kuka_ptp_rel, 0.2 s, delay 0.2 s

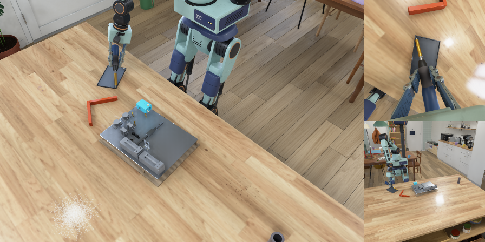R joints 36 46 14 129 39 -14 54, 424 -163 821, 26 -11 -96, 82 -49 28, 29. Torso joints 428. Base. Camera 1016 913 1765, -45 -48 -75, -72 69 0

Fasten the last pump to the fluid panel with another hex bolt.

PTP_REL {A1 -9.80, A2 -0.08, A3 -11.48, A4 -4.08, A5 5.64, A6 12.21, A7 0.36}
GRIP(0.0)
